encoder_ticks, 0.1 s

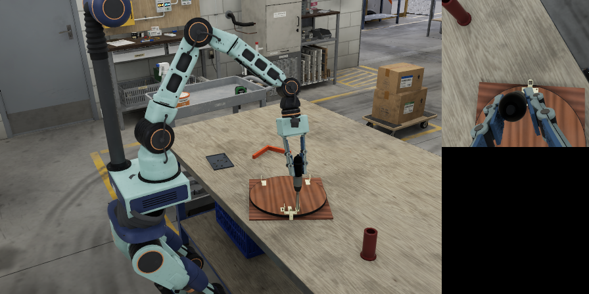R joints -6 26 -27 107 -9 47 89, 458 -215 950, -7 -31 -95, -98 21 0, 30. Torso joints 331. Base. Camera -314 -1274 1635, 38 83 -41, 90 -44 -6
1984,2348,1741,3266,1944,2586,3065,30,331,0,0,2048

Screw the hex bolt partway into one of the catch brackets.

1983,2347,1741,3266,1943,2587,3065,16,331,0,0,2048
